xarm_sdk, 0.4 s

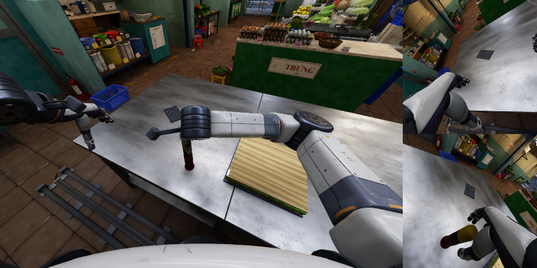R 451 57 179, 0 1 -100, 97 26 0, 69, tips 15 5 125, 24 89 125, 6 89 125, -10 40 66, -21 39 60. L 429 330 267, 0 0 -100, -100 0 0, 96, tips 15 12 123, 21 -106 124, 4 -106 125, -13 -107 122, -28 -104 102. Base. Head 0 48. Camera 129 0 590, 67 0 -74, 0 -100 0
right.set_servo_cartesian([450.8, 56.7, 179.5, 180.0, -0.6, 104.9])
right.set_gripper_position(615)
right.move_thumb(15.2, 4.7, 124.5)
right.move_index(23.8, 89.0, 125.5)
right.move_middle(6.0, 89.3, 125.4)
right.move_ring(-9.9, 40.3, 66.3)
right.move_little(-21.2, 39.2, 59.8)
left.set_servo_cartesian([429.1, 329.8, 266.6, 179.9, 0.0, -89.9])
left.set_gripper_position(850)
left.move_thumb(15.1, 12.0, 123.1)
left.move_index(21.1, -105.7, 124.2)
left.move_middle(4.0, -106.2, 125.3)
left.move_ring(-12.5, -106.9, 121.5)
left.move_little(-28.1, -104.4, 102.2)
base.move(0.0, 0.0, 0.0)
head.move(0.0, 47.9)

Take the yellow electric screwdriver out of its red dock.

right.set_servo_cartesian([451.5, 56.5, 138.4, 179.9, -0.6, 104.9])
right.move_thumb(15.3, 4.9, 124.2)
right.move_index(24.0, 89.8, 125.3)
right.move_middle(6.0, 88.5, 125.3)
right.move_ring(-9.9, 40.3, 66.8)
right.move_little(-21.0, 38.4, 59.8)
left.set_servo_cartesian([429.1, 329.7, 266.5, 179.9, 0.1, -89.9])
left.move_index(21.1, -105.6, 124.2)
base.move(-0.1, -0.2, 0.0)
